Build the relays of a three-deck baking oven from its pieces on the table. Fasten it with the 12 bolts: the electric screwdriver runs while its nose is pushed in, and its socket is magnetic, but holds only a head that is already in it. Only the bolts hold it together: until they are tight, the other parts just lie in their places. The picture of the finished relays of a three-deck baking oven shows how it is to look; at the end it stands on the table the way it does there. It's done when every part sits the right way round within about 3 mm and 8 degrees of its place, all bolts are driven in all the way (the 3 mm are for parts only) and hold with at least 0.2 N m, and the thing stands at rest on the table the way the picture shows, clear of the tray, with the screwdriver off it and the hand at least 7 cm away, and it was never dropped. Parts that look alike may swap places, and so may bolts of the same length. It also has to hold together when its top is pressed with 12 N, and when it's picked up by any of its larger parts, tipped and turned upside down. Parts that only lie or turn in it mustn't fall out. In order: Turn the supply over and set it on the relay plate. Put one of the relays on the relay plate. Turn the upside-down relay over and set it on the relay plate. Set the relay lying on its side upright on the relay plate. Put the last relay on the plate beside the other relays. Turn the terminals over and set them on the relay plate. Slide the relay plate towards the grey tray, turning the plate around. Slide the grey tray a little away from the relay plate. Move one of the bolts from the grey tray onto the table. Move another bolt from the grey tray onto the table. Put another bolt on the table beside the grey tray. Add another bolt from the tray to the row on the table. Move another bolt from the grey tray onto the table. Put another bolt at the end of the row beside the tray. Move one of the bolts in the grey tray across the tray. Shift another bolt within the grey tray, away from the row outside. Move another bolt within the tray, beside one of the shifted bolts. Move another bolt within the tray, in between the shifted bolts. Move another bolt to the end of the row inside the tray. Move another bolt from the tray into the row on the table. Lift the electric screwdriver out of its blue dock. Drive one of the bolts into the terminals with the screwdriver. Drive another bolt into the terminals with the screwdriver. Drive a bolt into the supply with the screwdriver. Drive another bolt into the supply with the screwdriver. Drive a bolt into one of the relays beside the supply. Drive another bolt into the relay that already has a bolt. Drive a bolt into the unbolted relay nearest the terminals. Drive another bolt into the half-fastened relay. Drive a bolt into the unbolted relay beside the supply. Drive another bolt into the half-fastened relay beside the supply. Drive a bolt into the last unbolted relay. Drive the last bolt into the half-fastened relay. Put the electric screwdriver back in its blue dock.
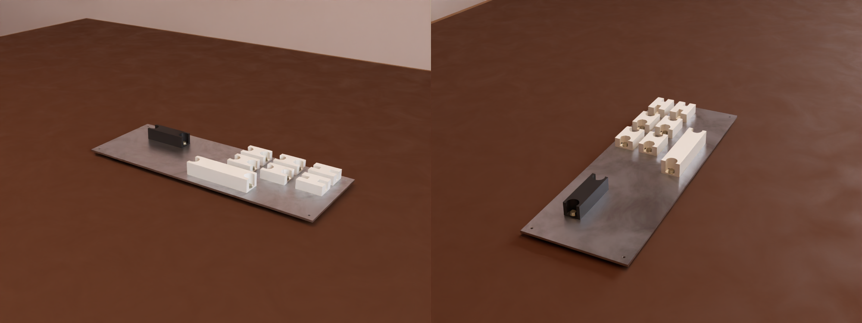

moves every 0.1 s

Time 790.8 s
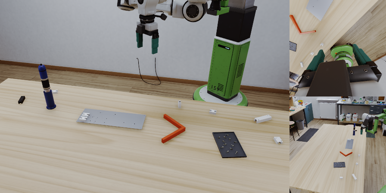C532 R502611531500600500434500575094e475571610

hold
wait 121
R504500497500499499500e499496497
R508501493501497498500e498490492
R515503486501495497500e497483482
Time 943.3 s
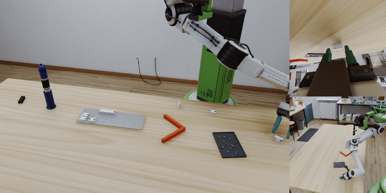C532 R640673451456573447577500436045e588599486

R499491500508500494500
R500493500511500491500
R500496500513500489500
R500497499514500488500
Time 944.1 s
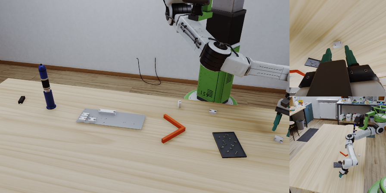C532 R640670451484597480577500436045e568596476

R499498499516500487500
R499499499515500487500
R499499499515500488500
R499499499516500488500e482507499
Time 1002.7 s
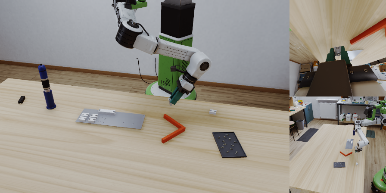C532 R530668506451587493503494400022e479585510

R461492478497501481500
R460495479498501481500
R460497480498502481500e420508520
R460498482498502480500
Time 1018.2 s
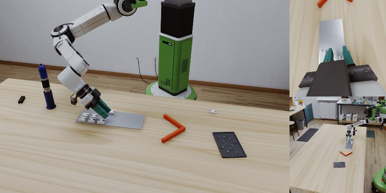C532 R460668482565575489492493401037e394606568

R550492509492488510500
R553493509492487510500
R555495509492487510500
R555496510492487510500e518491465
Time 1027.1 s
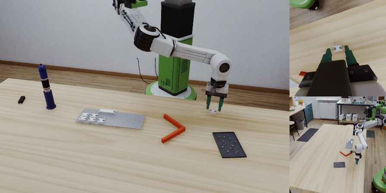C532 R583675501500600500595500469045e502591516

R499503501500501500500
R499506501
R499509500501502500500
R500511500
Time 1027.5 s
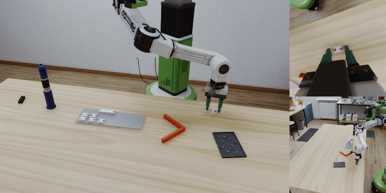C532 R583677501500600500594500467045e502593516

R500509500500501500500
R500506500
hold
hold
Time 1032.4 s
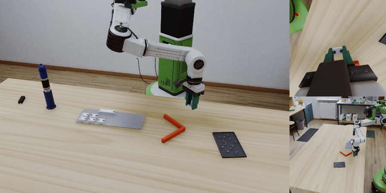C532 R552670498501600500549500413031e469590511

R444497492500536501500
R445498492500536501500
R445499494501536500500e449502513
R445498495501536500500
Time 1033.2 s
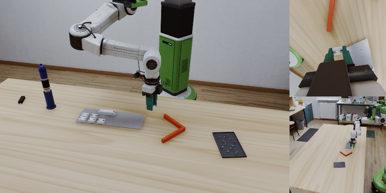C532 R505668493501600500448500415031e426592525

R444500493501535500500
R443501493501536500500e463503530
R443503493500536500500
R443504493500536501500
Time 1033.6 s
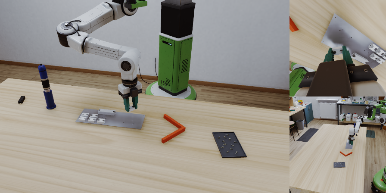C532 R481668491501600500412501453031e410594538

R444505494500535501500e473505530
R447507494500533500500
R452508495500530500500
R463509496500524500500
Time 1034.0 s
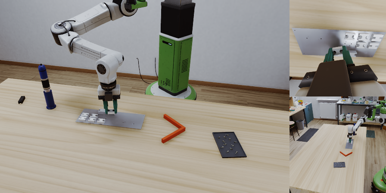C532 R458671488501600500400501500031e400597550

R475509498500517501500
R486508499500510501500e497502506
R494505500500504500500
R498502500500501500500
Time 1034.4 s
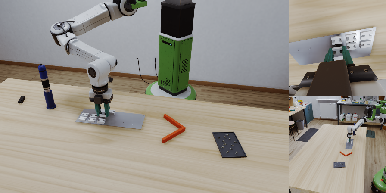C532 R451674488501600500401501517031e398599554

hold
hold
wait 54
R500501500
R500502500499500500500
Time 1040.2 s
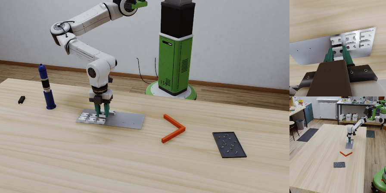C532 R451675488500600500401500517031e398599554

R500504500
R499506500
R499506500
R500505501
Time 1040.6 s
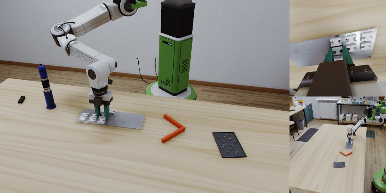C532 R451677488500600499401501517031e398600554

R500503501
R500502500
R500501500
R500502501
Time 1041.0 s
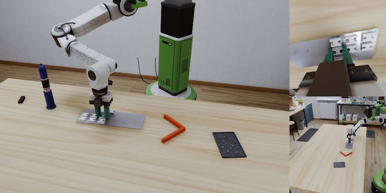C532 R451678488501600499401501517031e398601554

hold
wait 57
R500501501500500500514
R500501501500500500505
hold
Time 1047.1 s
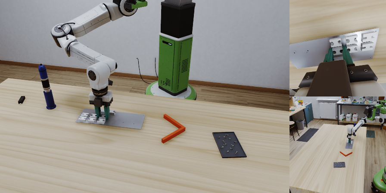C532 R451678488501600499401501517031e398601555

hold
hold
R500498500
R500495500
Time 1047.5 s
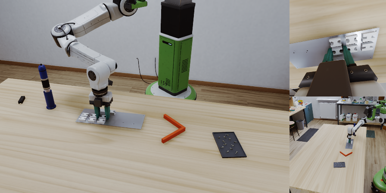C532 R451678488501600499401501517036e398601555

R500487499
R501478499
R501472499e496482497
R500469500
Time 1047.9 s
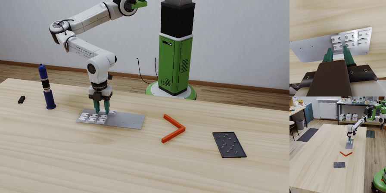C532 R451669488500600499401501517036e397597554

R500474500
R500482501
R500491501
R500496500
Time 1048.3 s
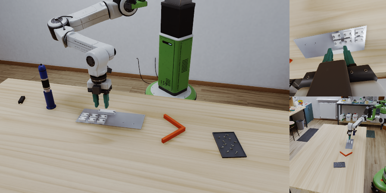C532 R451662488501600499401501517036e396592554

hold
R500500500
hold
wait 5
B501493500
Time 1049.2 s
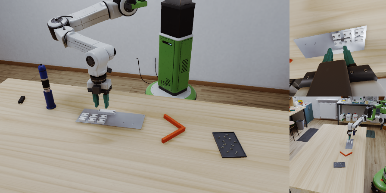C532 R451662488501600499401501517036e396592554

B502480500
B503466500
B504455499
B504448499
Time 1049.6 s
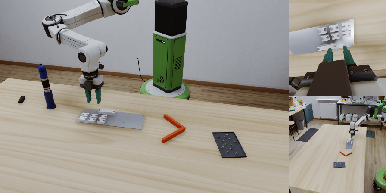C532 R438662500501600499402501517036e386592564

B504444499
B505445499
B505451500
B503461500
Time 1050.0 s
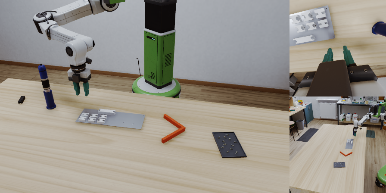C532 R422662515501600499402501517036e369592580

B502473499
hold
hold
hold
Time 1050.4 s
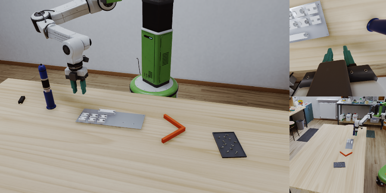C532 R418662519501600499402501517036e364592585

hold
hold
hold
hold
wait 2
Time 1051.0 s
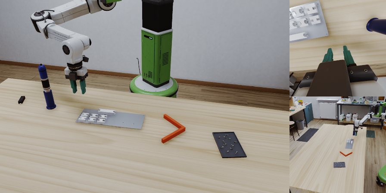C532 R418662519501600499402501518036e364592585

hold
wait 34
R500498500500500500495
R499493500
R497486501500499500500
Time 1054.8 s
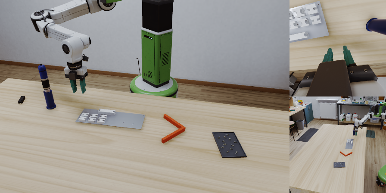C532 R418660519501600499402501517034e364592585

R495475501500498500505
R493464501
R490455501500498500500e493471505
R486449502500497500500
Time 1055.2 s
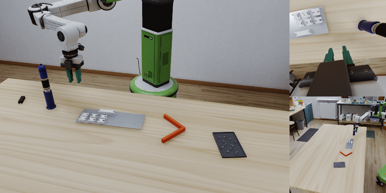C532 R414644519501600499401501514031e361584587

R481448503500497500500
R477452503501497500500
R473454503501497500500e493471513
R469457503501498500500
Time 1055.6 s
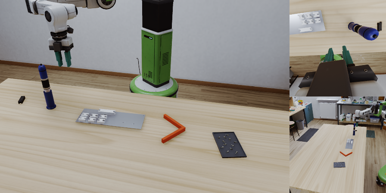C532 R404623520501600499401501510031e358571593

R463462504500498501500
R459470505500497500500
R454475505500497500500
R451484506501497500500
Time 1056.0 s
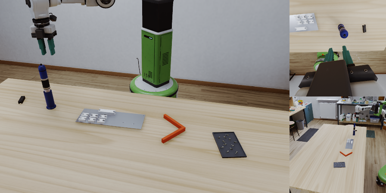C532 R386612523501600499400501506031e354564601

R449495506501497501500
R449505506500497501500
R451515504
R454524504500498500500e496513513
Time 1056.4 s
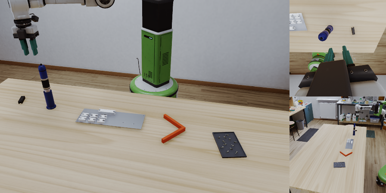C532 R365615525501600500400501502031e351567609

R458532504500497501500
R461536505500497501500
R467541504500497500500
R472546504500497501500e499524506
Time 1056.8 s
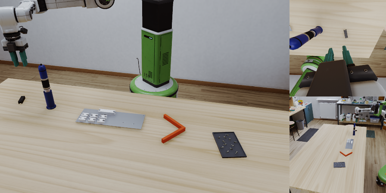C532 R349631527501600500400501498031e351575613

R477549503500497501500
R480550503500497501500
R482550502499497500500e503525500
R485552502
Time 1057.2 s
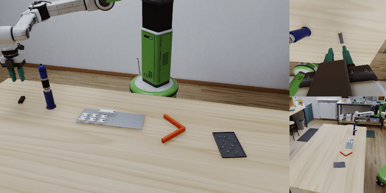C532 R341653528501600500400501494031e351586613

R488550501500498501500
R492546500500497501500
R495537500e504517496
R497526501
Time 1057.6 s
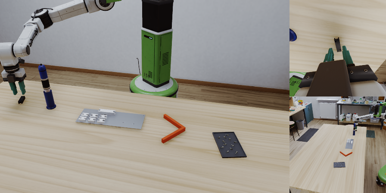C532 R337671528500600500400500491031e354596612

R499514500
R500506500
R500503500
R500501500500499500500
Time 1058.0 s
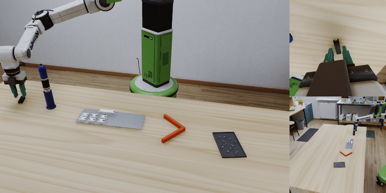C532 R337674528500600500400500491031e354598611

hold
R501499500500500500500
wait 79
R500499499
R500497499
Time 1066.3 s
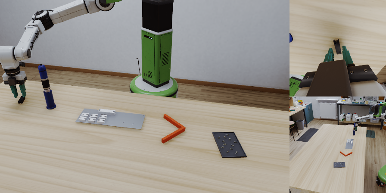C532 R337674528500600500400500490031e354598611

R500495500500504500500
R500494500500508500500
R500494500500515500500
R500495500500521500538
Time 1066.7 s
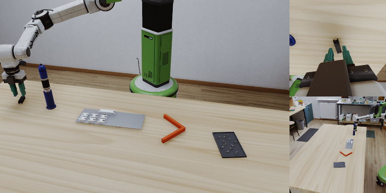C532 R337671528500600500400500502031e354598611

R500498500500527500500e501502500
R500501500500531500500
R500502500500534500500
R501503500500534500500e502507500
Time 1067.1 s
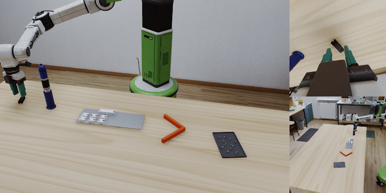C532 R337671528500600500410500545047e355600611

R501502500500534500500
R501502500500534500500
R500502500500534500500e502507500
R500502500500534500500
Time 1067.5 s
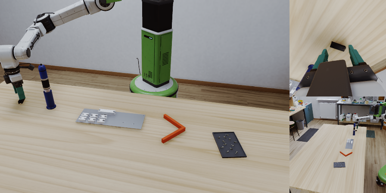C532 R337672528500600500443500582069e356603611

R500503500500532500500
R500504500500529500500
R500504500500522500500e502504500
R500505501500516500500
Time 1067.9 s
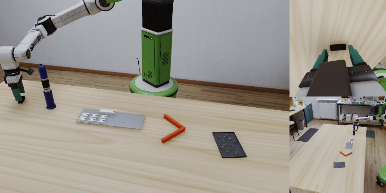C532 R337674528500600500481500598069e357606611

R500503500500509500500
R500503500500504500500
hold
hold
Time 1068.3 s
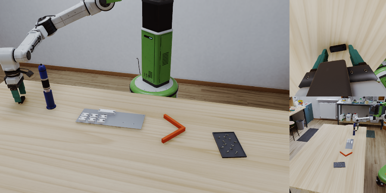C532 R337675528500600500490500599069e357607611

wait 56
R500499500
R500497500
R500494500500497500500
R500493501500493500500
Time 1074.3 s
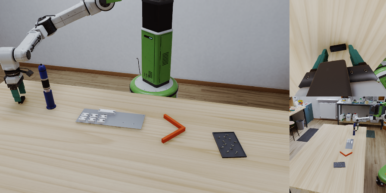C532 R337674528500600500488500599069e357606611

R500493501500487500500
R501494500500480500500
R501495500500474500500e497491500
R501497500500469500500
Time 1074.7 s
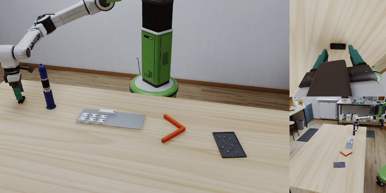C532 R337672528500600500462500592069e356604611

R500498500500466500500
R501500500500465500500e497493500
R500500500500465500500
R499500500500466500500
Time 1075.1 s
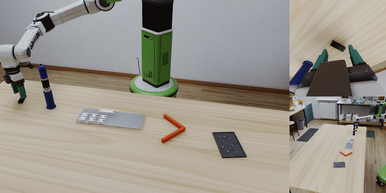C532 R337672528500600500422500562069e355601612

R500500500500466500500
R501501500500465500500e498492499
R500501500500465500500
R499500500500465500500
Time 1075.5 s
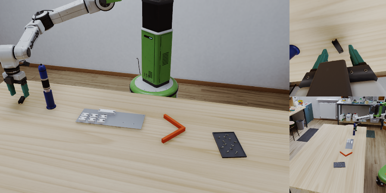C532 R337672528500600500401500516069e354598611

R501500500500465500500
R501500500500466500500e499494499
R500500501500466500500
R499500501500465500500
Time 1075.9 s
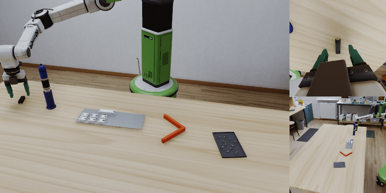C532 R337672528500600500406500466069e354596611

R500501500500465500500
R500500500500465500500e499493498
R501500500500465500500
R500500500500465500500
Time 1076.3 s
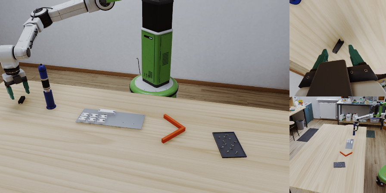C532 R337673528500600500435500424069e354594610

R500501500500466500500
R499500500500466500500e499495498
R500501500500467500500
R500502500500469500500
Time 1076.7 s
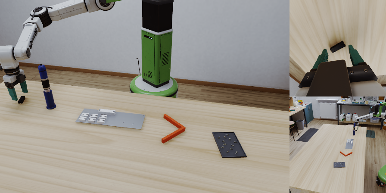C532 R337673528500600500479500402069e353593610

R501503500500474500500
R501504500500481500500
R500504501500488500500e499498500
R499503501500494500500
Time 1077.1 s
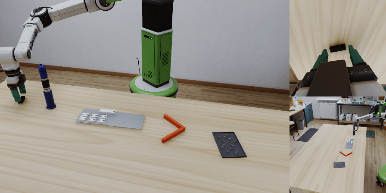C532 R337675528500600500509500400069e353593609

R500501500
hold
hold
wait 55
R500499500
